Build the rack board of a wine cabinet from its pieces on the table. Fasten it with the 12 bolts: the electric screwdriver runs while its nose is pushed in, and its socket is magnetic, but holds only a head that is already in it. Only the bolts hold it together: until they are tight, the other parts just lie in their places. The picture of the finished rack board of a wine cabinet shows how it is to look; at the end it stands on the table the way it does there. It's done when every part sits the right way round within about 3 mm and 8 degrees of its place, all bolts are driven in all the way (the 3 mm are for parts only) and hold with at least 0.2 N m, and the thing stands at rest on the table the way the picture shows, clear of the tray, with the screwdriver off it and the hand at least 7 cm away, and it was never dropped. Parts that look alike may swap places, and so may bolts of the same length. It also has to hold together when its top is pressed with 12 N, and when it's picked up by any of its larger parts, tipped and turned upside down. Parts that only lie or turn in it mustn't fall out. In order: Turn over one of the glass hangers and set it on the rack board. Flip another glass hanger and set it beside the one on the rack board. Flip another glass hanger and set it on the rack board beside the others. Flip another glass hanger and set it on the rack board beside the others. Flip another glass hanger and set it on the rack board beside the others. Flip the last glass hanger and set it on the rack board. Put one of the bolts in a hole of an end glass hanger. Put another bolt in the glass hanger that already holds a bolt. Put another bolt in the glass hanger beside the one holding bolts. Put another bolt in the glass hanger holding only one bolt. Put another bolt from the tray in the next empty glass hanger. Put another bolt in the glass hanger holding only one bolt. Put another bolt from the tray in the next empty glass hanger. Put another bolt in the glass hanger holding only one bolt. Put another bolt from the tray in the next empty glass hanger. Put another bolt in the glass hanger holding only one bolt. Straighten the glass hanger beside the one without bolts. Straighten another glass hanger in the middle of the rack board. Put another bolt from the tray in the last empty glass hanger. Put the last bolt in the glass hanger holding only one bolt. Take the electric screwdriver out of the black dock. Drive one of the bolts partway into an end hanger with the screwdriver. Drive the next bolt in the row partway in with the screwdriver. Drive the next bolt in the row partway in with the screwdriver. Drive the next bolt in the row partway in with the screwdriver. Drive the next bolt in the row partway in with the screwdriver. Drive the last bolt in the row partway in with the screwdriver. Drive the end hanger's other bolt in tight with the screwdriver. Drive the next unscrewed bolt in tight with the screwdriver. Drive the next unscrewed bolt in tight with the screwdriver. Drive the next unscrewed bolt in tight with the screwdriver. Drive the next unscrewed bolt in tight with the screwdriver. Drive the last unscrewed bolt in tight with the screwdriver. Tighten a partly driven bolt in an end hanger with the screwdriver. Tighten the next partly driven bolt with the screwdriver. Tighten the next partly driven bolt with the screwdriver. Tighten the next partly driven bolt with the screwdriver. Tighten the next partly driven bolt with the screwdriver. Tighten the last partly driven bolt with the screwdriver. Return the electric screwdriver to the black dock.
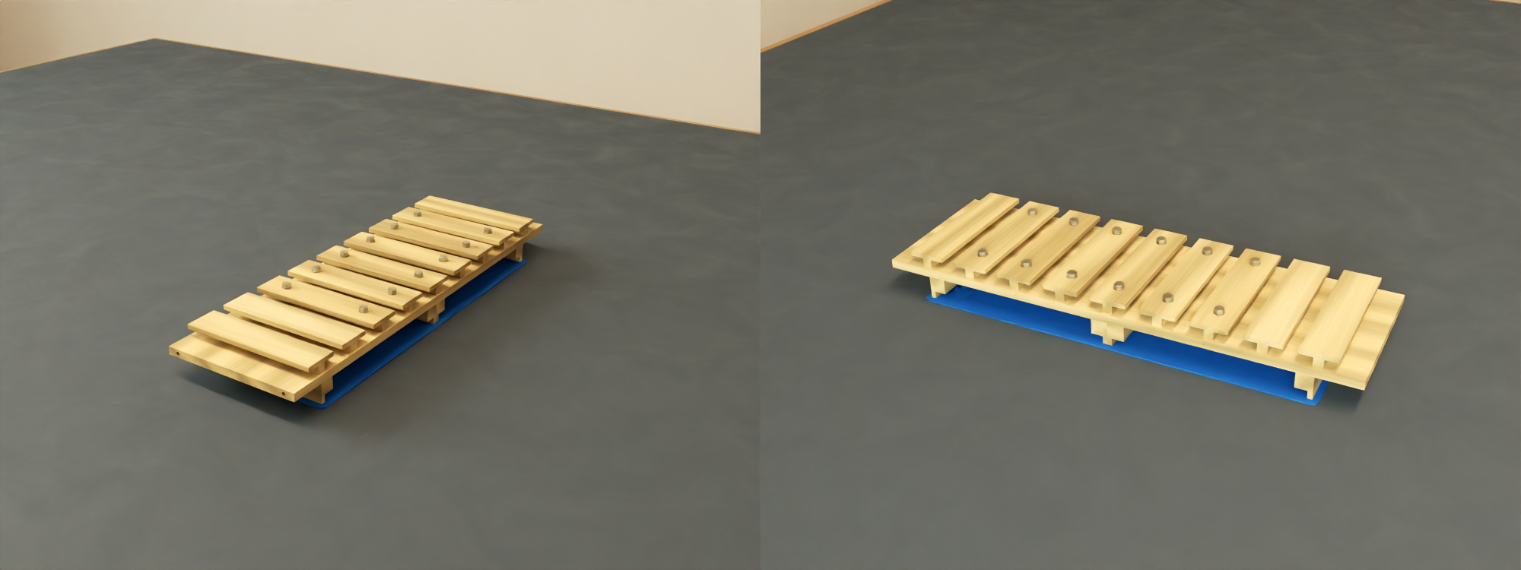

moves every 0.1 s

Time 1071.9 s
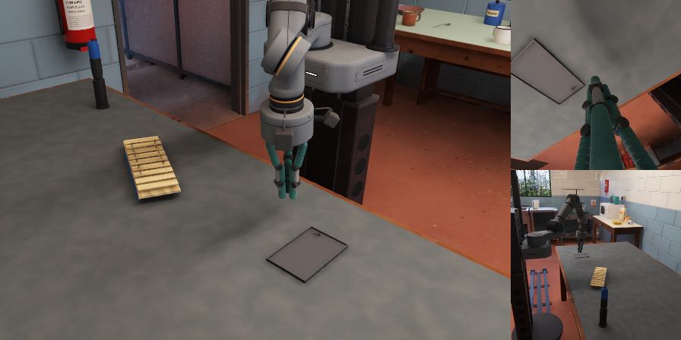C529 R519630463506599510421499562010e515508491

R538508478
R532509481
R524507486
R516504490
R509502494
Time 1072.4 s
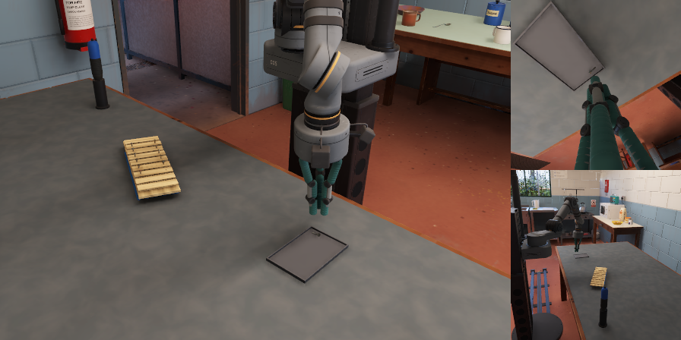C529 R533634455506599510421499562010e526514484

hold
hold
hold
hold
hold
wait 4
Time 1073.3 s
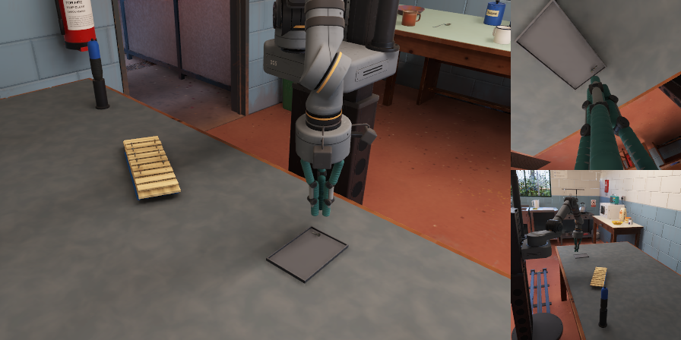C529 R533634455507599509421499562010e527514484

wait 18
R500502500
R500512500
R500521501
R501526501
R502524500
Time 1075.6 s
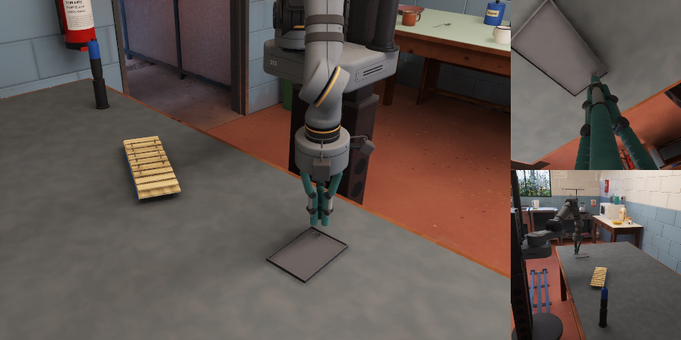C529 R533641455507599510421499562010e527519481

R502515500
hold
hold
hold
hold
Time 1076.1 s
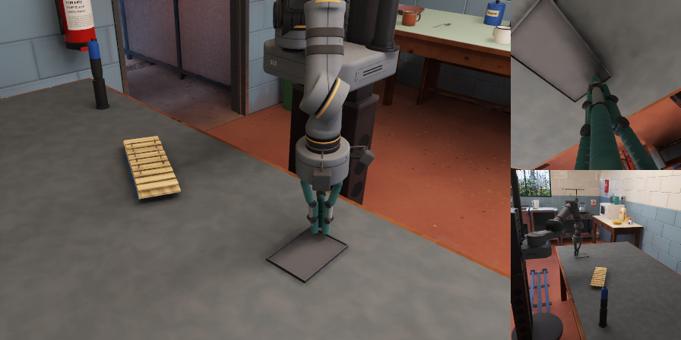C529 R534645455507599509421499562010e527522479

hold
hold
hold
hold
hold
hold
hold
hold
hold
hold
hold
R499500500
R498500499
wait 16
R500504500
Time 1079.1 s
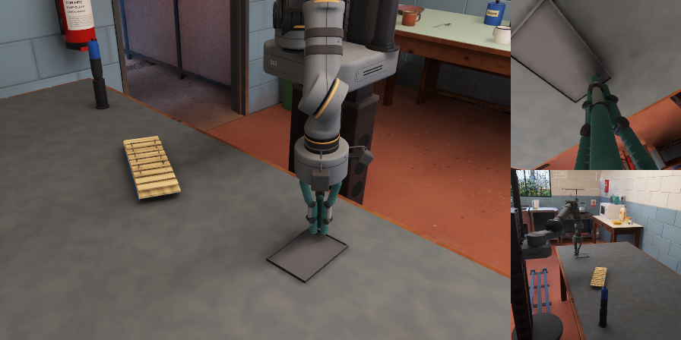C529 R533645455507599509421499562010e527522479

R500509500e499508500
R500510500
hold
hold
hold
